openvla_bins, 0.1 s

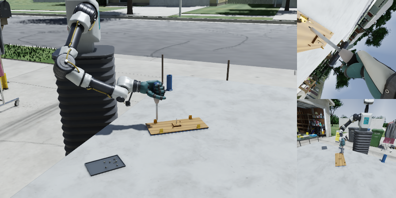R 85 -18 1478, 75 31 -58, 64 -17 75, 0, tips 36 63 103, 20 36 69, 5 34 69, -9 31 64, -22 31 61. Base. Camera 692, -1 -94 -35

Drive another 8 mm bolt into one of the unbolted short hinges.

128 130 129 128 128 128 0 128 128 128 128 128 128 128 128 128 128 128 128 128 128 128 128 128 128
